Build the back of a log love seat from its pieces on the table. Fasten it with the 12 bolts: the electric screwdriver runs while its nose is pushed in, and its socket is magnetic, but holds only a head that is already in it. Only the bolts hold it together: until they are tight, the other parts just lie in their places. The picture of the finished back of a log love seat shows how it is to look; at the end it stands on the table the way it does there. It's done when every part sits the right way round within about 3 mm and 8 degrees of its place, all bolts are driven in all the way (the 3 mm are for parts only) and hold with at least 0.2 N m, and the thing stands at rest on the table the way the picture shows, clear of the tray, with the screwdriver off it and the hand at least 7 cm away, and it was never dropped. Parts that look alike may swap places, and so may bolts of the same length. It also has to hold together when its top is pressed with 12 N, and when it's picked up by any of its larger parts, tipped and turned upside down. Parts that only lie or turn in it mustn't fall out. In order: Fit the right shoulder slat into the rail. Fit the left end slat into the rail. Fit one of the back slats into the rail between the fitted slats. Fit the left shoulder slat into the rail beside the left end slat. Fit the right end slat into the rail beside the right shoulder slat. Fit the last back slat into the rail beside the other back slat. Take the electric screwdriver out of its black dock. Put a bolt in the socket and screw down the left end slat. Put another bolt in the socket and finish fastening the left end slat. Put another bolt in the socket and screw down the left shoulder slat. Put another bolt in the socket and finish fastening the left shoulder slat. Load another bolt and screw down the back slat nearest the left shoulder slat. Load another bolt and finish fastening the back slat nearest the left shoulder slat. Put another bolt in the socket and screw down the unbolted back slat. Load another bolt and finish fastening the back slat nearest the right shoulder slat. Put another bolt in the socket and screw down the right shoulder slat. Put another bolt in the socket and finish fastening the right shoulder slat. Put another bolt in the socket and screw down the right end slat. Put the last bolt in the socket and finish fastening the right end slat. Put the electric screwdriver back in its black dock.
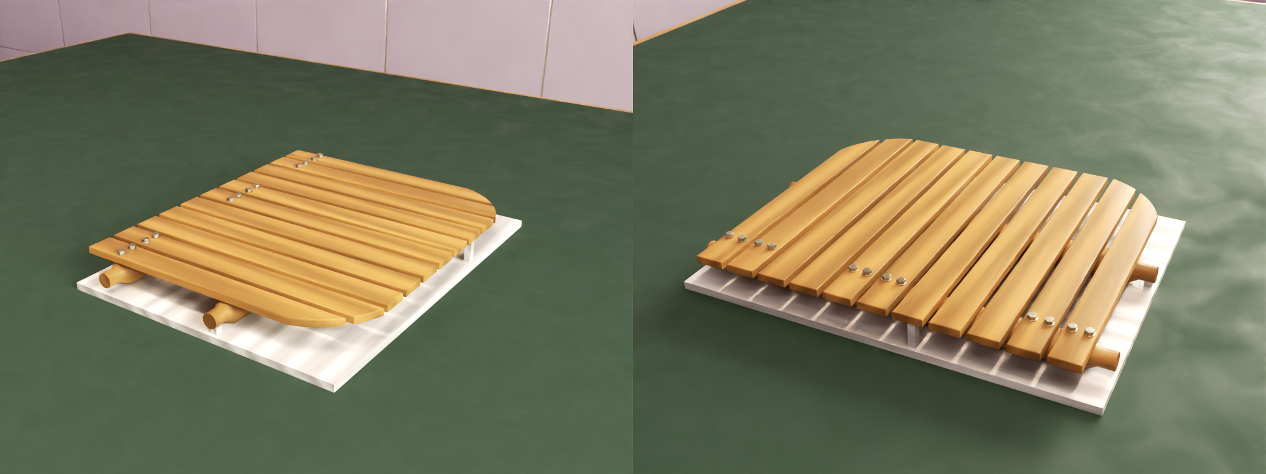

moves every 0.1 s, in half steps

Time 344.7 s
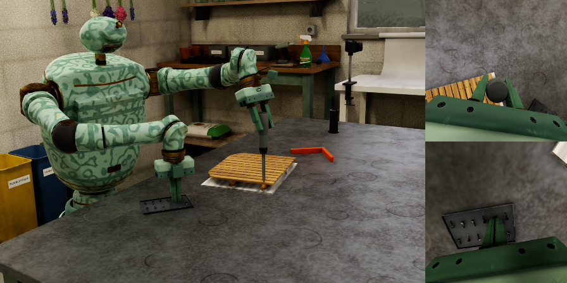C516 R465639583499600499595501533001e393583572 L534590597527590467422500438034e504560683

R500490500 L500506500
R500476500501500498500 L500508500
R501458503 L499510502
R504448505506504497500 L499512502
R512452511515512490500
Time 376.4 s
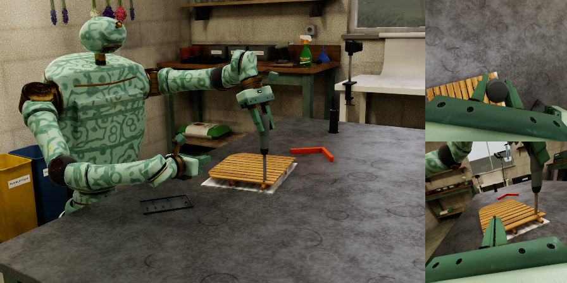C516 R489613603563511577577500436001e384611580 L535592599528590467423501436034e505562685

hold
hold
hold
hold
hold
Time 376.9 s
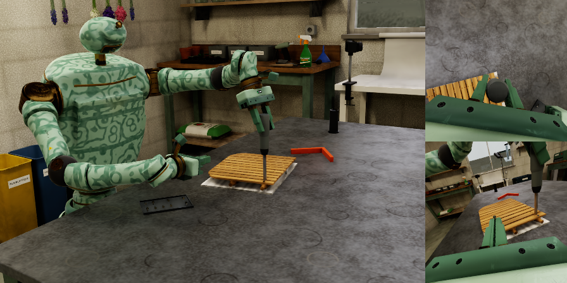C516 R489613603563511577577500436001e384611580 L535592599528590468423501436034e505562685

hold
hold
hold
hold
hold
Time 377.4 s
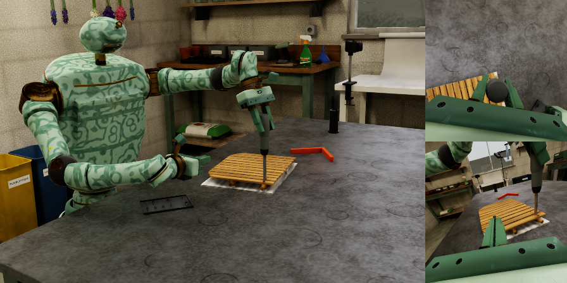C516 R489613603563511577577500436001e384611580 L535592599528590468423501436034e505562685

hold
hold
hold
hold
hold
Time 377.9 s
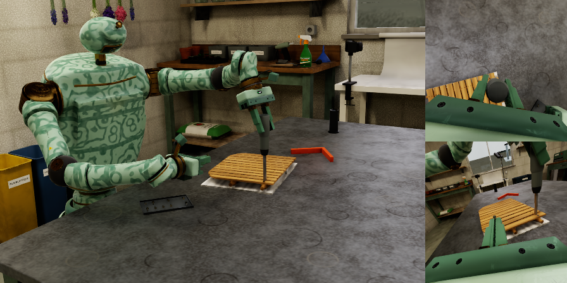C516 R489613603563511577577500436001e384611580 L535592599528590468423501436034e505562685

hold
hold
hold
hold
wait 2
L500510500
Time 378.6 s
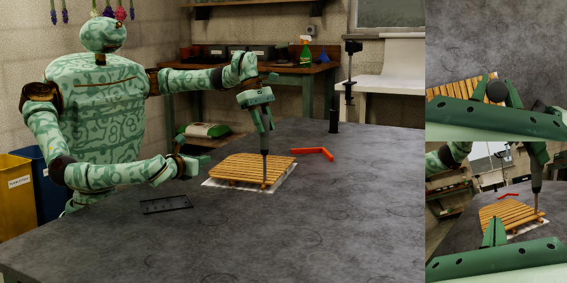C516 R489613603563511577577500436001e384611580 L535592599528590468423501436034e505562685

L500504500499498502500
L502496501499494502500
L500484500
L500476500
L500476500
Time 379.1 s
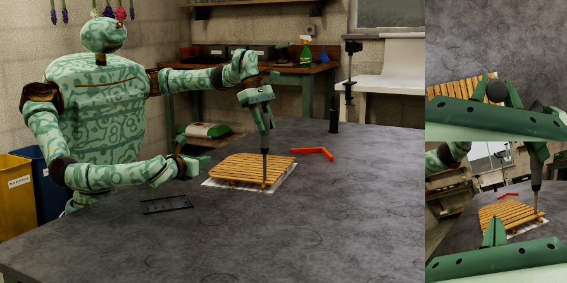C516 R490614603563511577577501436001e384611580 L535590599527591469425500434034e505561684

L497484501
hold
hold
L499496502
hold
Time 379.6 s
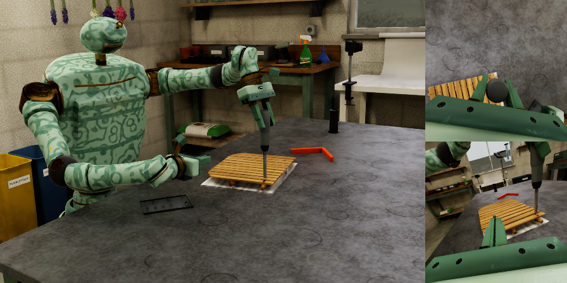C516 R489613603563511577577500436001e384611580 L535589599528591468425500434034e504560684

L496488502
L495478502
L487460502500502500500
L476446502500506500500
L459442504501510498500
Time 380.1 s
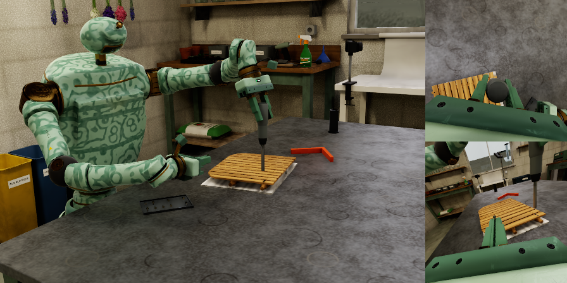C516 R489613603563511577577500436001e384611580 L533582599527591468423500436034e504556684

L441446503500514500500
L427450502500518500500e499468511
L416452503502520501500
L404454503502520501500
L392456501500520500500
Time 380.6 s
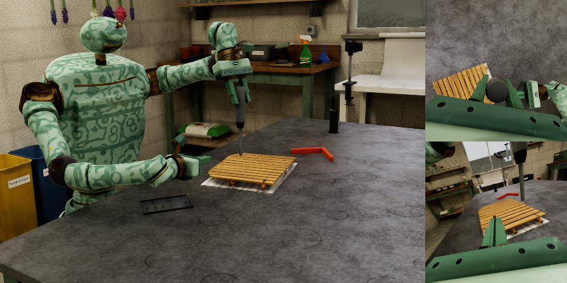C516 R489613603563511577577500436001e384611580 L514569600522591464414500448034e503548686

L389464501500518500500
L392472503500516500500
L419482505499510502500
L448488503499506502500
L476494502
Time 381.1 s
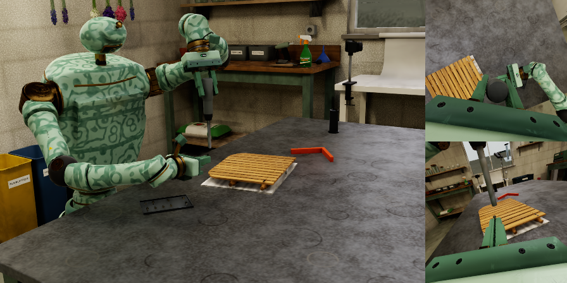C516 R489613603563511577577500436001e384611580 L491563601518590461409500458034e501542685

L490498501
hold
hold
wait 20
R497490501
R497482501
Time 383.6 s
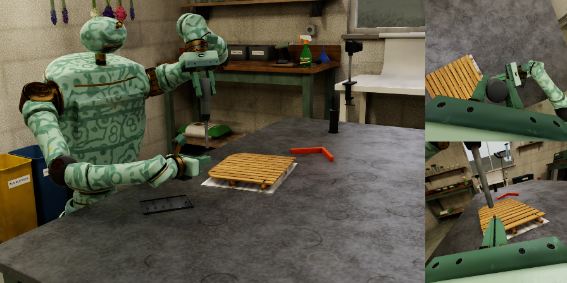C516 R489613603563511577577500436001e384611580 L490563600517591461409500459034e500542685

R497478501
R499480502
R499484502
R499488502
R499490502
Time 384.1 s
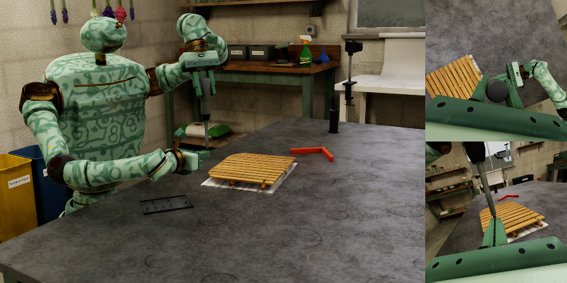C516 R489609603563511577577500436001e384609578 L490563600517591461409500459034e500542685

R499492502
R497492501
R497490501
R497486501
R499482502 L499498502
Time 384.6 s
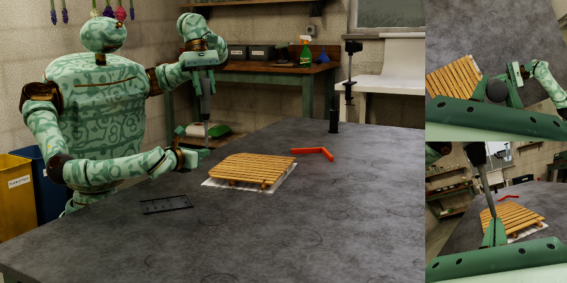C516 R489607603563512577577500436001e384608578 L490563601517591461409500459034e500542685

R500482500
R500482500
hold
hold
R499494502
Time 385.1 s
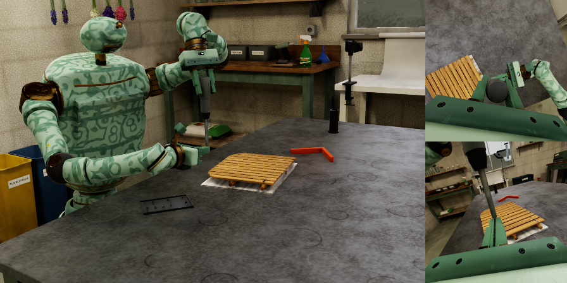C516 R489606603563512576577501436001e384608577 L490562601518590461409500459034e500542685

R497500501
R497504501
R497504501
hold
hold
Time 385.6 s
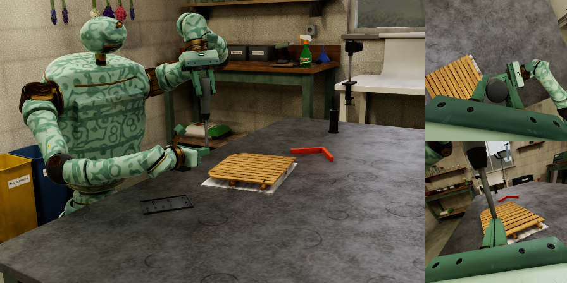C516 R489607603563511577577500436001e384608578 L490563601517591461409500459034e500542685

hold
hold
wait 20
R499498502500500500514
hold
hold
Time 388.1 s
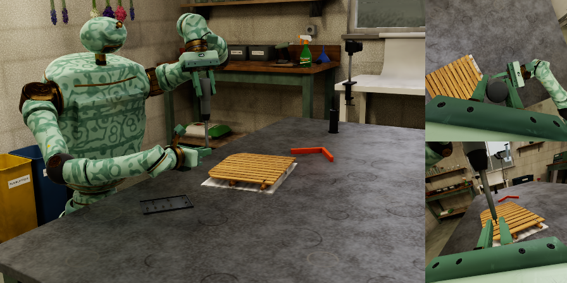C516 R489606603563511577577501436014e384608578 L490563601517591461409500459034e500542685

hold
R498500499
R494500494
R488502489497500501503
R472508477487500502500
R459516467475498504495
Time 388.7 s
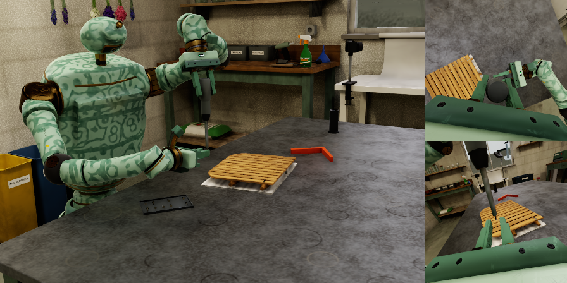C516 R486608600563514576577499436017e381608576 L490563601517591461409500459034e500542685

R450526467459494507500 L499496502
R449534473444490510500 L506498501500498500500
R446542474435486514500 L524506502500496500500
R444542473428482517500 L544512504500492500500
R443542470429478520500 L568518506500488500500
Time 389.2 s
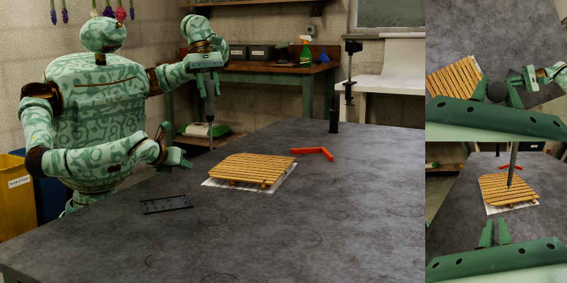C516 R474616593555550567582480447011e373598567 L494564600518591462410500457034e501544686

R443540470431474521503 L586522510500486500500
R441540471433470524500 L596526509500484500500
R439538470434468527495 L602528507500484500500
R436534466438466529500 L603534505501484498500
R438532467443464532500 L602540507501484498500
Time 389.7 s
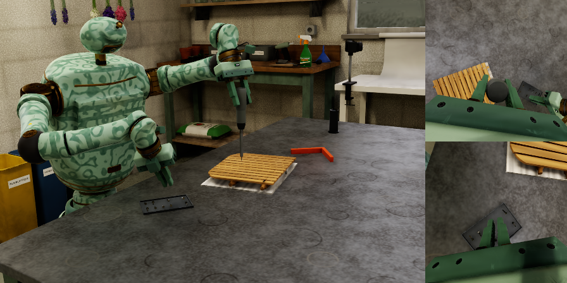C516 R458627584524593529597478488008e372586563 L520573602523591465417500444034e504550688

R447528472450468531500 L587550505498484499500
R456522480459472527500 L569554504498488499500
R468514487472480521500 L544544504498492499500
R480508491483488513500 L523526504
R490502497493494508500 L508508502501498498500
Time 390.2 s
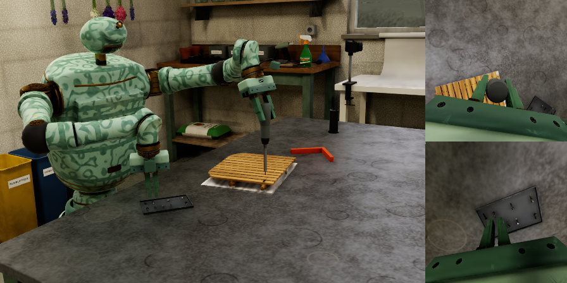C516 R448633578501600501599499513008e376580563 L536585603526591467422500437034e506558688

hold
L497496501
hold
hold
hold
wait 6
